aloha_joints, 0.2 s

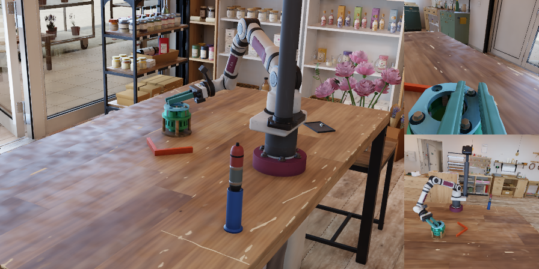R joints 40 63 87 51 96 2, 485 -97 117, 58 78 -22, 80 -60 -2, 19. Camera -580 1514 665, 47 -82 -33, -86 -51 3
[0.694, 1.099, 1.522, 0.897, 1.676, 0.040, 0.23]

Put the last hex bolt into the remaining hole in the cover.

[0.694, 1.080, 1.531, 0.894, 1.678, 0.049, 0.23]
